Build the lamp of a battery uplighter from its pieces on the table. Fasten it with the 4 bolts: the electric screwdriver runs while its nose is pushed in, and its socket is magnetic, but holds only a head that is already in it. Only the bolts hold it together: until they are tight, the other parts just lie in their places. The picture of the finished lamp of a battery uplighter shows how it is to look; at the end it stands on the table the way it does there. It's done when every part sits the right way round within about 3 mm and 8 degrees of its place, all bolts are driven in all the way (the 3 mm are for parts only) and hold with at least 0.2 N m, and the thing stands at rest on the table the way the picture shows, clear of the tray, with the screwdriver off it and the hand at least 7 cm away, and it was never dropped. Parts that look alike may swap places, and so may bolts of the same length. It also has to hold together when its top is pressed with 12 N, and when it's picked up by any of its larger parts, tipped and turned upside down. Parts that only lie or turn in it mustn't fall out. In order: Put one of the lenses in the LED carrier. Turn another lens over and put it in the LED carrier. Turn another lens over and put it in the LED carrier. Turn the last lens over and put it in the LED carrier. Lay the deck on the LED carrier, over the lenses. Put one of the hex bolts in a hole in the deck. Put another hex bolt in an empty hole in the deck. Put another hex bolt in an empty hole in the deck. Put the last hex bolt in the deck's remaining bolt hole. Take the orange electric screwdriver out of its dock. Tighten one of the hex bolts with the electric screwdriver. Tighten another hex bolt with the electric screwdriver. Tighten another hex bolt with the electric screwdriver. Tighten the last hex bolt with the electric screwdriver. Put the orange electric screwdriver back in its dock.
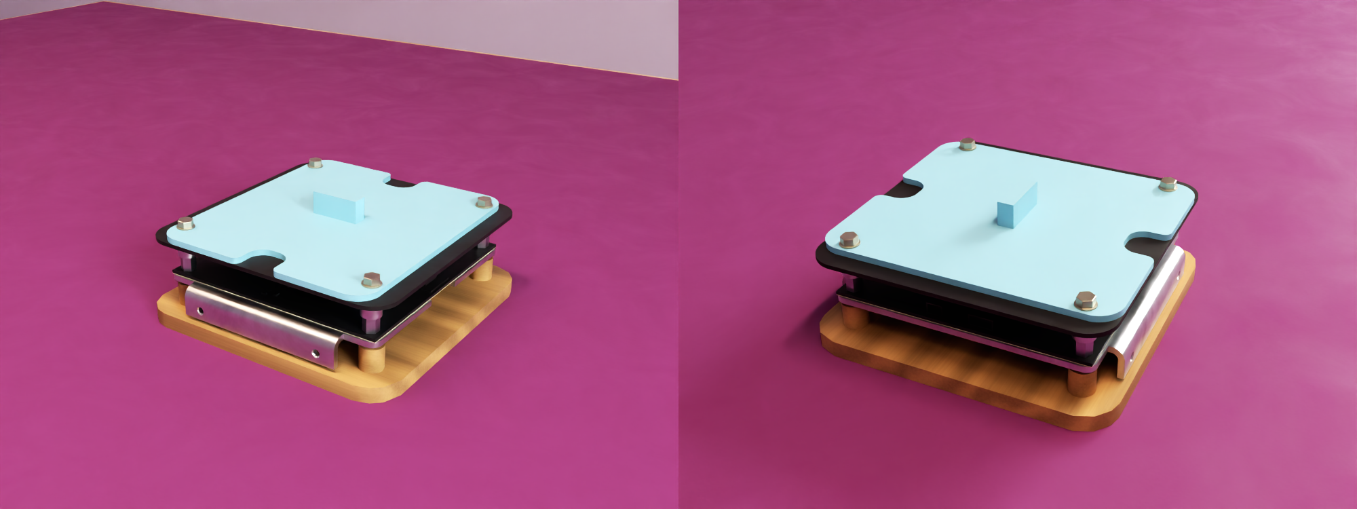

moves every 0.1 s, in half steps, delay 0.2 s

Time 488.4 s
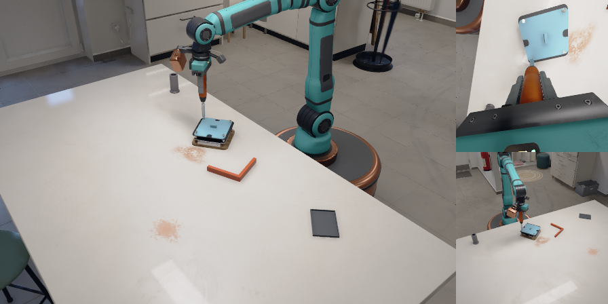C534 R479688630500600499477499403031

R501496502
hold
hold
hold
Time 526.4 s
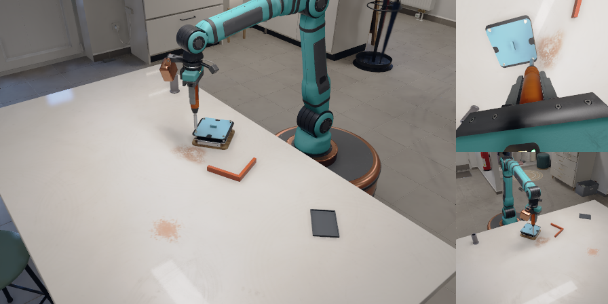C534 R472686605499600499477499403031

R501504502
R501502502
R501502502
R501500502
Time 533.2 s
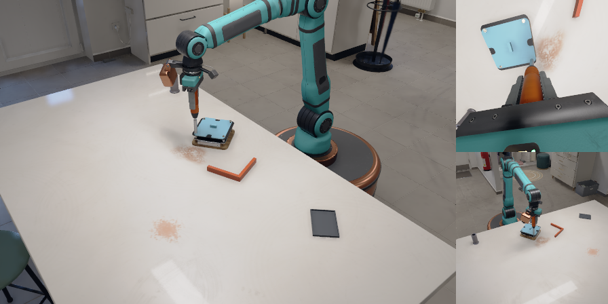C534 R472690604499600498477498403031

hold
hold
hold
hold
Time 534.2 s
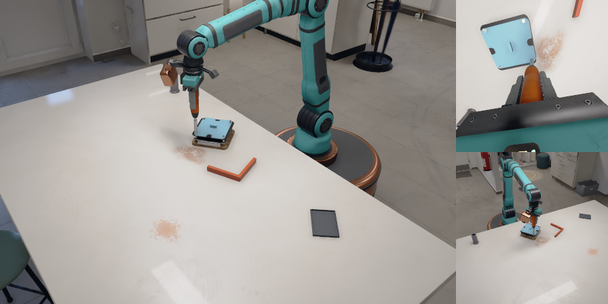C534 R472690604499600498477498403031

hold
hold
hold
hold
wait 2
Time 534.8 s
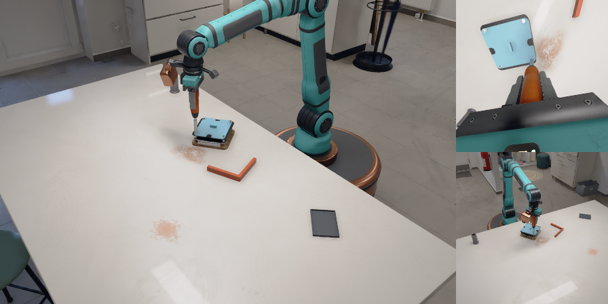C534 R472690604499600498477498403031

hold
hold
hold
hold
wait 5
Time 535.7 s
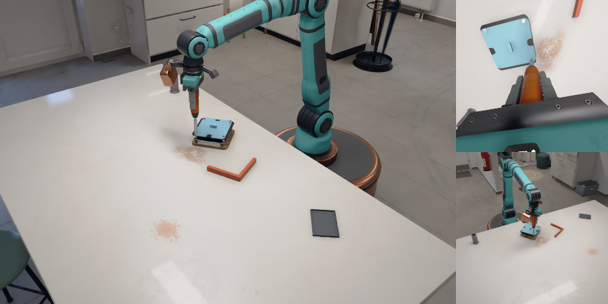C534 R472690604499600498477498403031

hold
hold
hold
hold
hold
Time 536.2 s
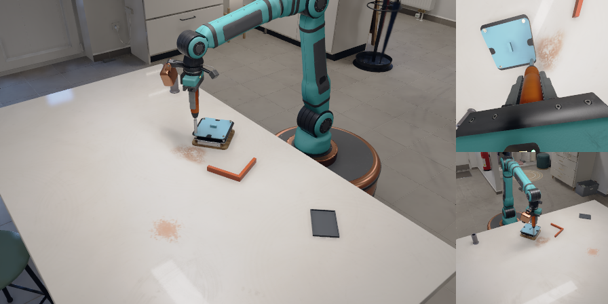C534 R472690604499600498477498403031

hold
hold
hold
R501502504500500500500
R507500508497500505500
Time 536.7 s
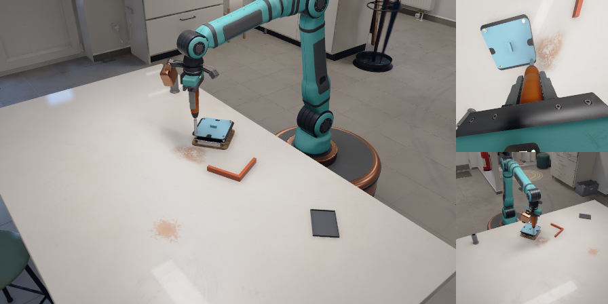C534 R472690604499600498477498403031

R513498510495500512500
R519498513492500518500
R519500513492500518500
R517502514490500516500
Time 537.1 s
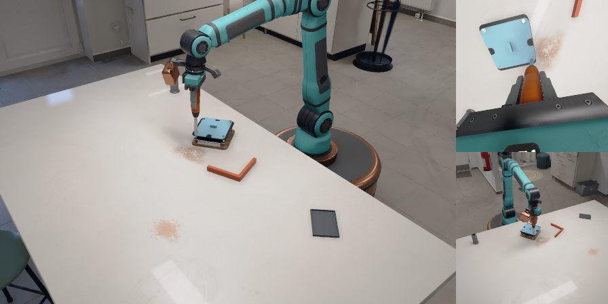C534 R474690605492600495478493403031

R517502514490500516500
R520502514489500518500
R520502514490500519500
R520504514490500519500
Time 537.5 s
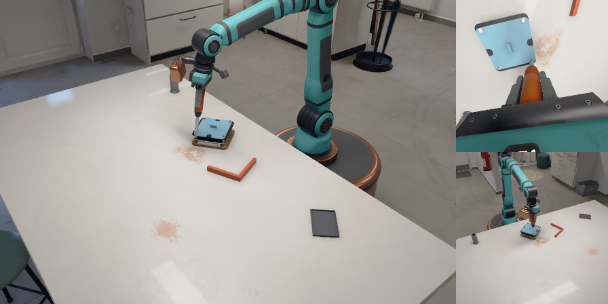C534 R477691607482598488479484404031

R520504514492500518500
R519504513490500516500
R519504513490502516500
R519506513490500516500
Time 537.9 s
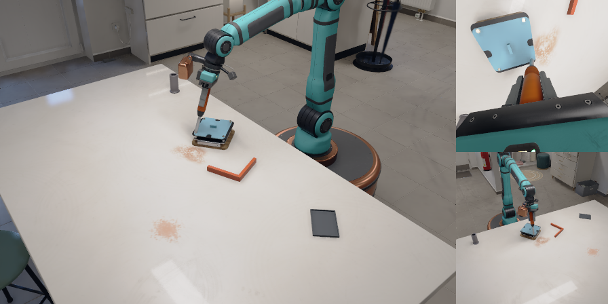C534 R480692609471594481481475405031

R522506513492500518500
R522508513492500518500
R520506512492500515500
R515500511494500508500
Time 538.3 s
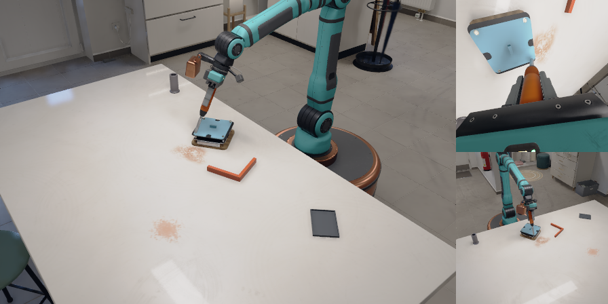C534 R483693611460588475485467407031

R509494508
R504488505
R504482502
R501478502502500499500
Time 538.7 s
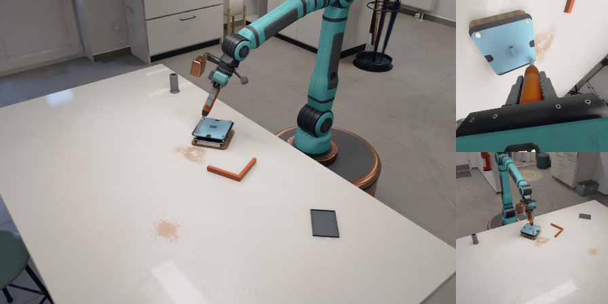C534 R485693612457586473486464408031

R500476500503500495500
R501470502507500489500
R507462505510500484500
R517458514514500480500
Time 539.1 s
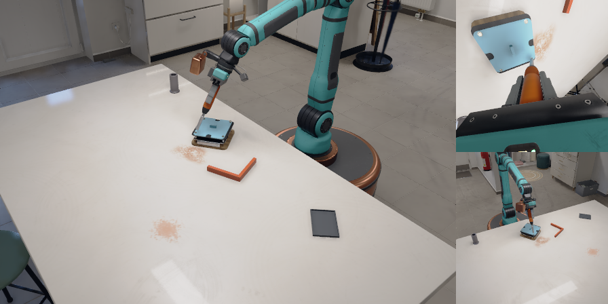C534 R485689612460589476484467407031

R528458521515500477500
R536466527515500474500
R544472530515500474500
R547482533516500473500
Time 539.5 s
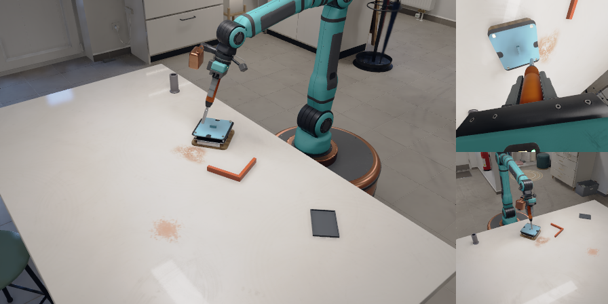C534 R490682616474595484480478405031

R547488533515500474500
R546496532515500474500
R544502530515500477500
R538508526514500480500
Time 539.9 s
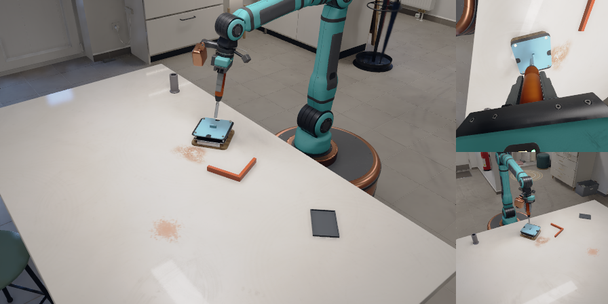C534 R497681621487599491478489403031

R531510521510500484500
R520512514507500489500
R513508510
R507504505503500497500
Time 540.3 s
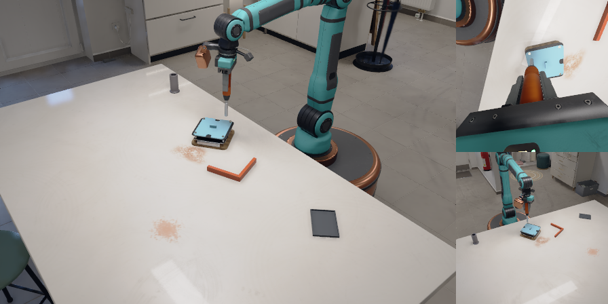C534 R503683624498600498477497403031

hold
hold
hold
hold
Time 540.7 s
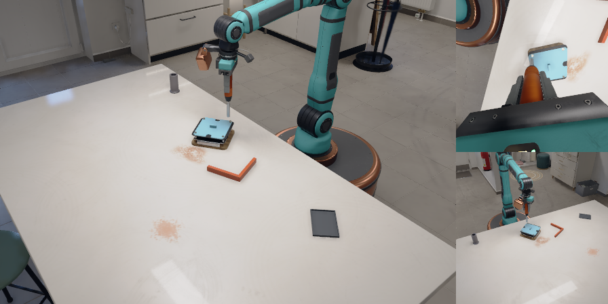C534 R503684625499600499477499403031

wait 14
R503496500
R505498496503500500500
R505498493504500502500
R505500490507500502500
R506500492507500502500
R508500491507500502500
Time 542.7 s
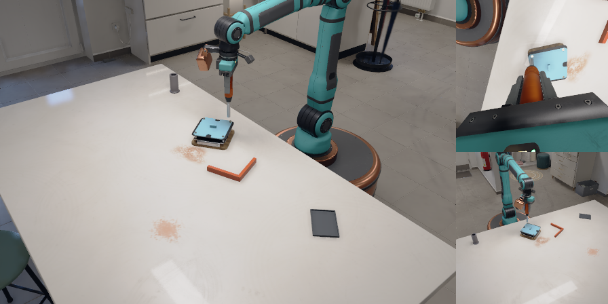C534 R504684623498600502477502403031

R506500492507500502500
R506500492507500502500
R506502492507500502500
R506502492507500502500
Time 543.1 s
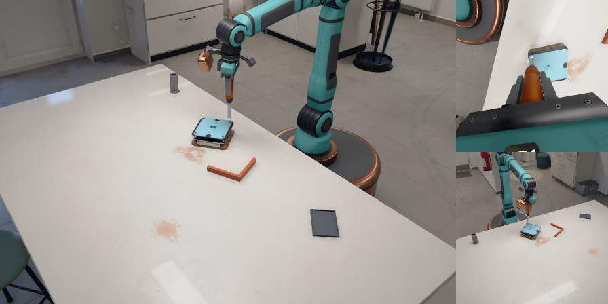C534 R505685622497600506477505403031

R508500491507498502500
R508500491507500502500
R506500492507500502500
R505502493507500502500
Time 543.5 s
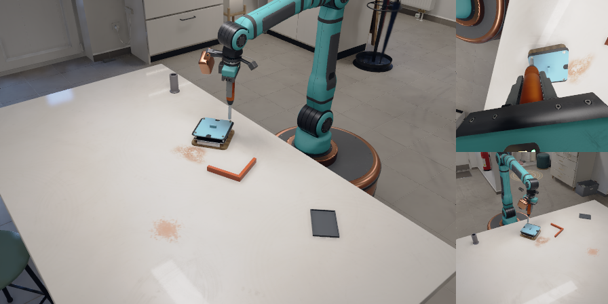C534 R506686620496599511477510403031

R505504496
R503504500
R503504503
R501502504
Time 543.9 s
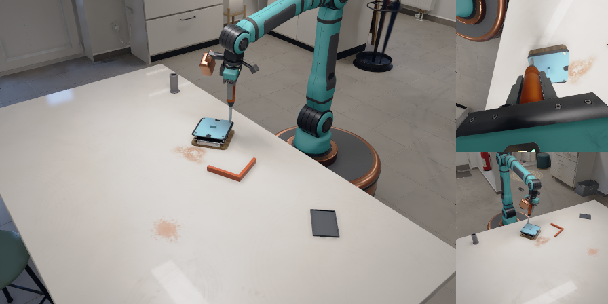C534 R506687618495599514477512403031

R503502503
R500502503
R501502502
R501496502
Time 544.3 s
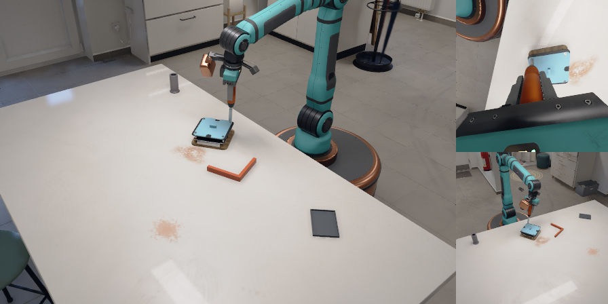C534 R506688619495599514477512403031

hold
hold
hold
hold
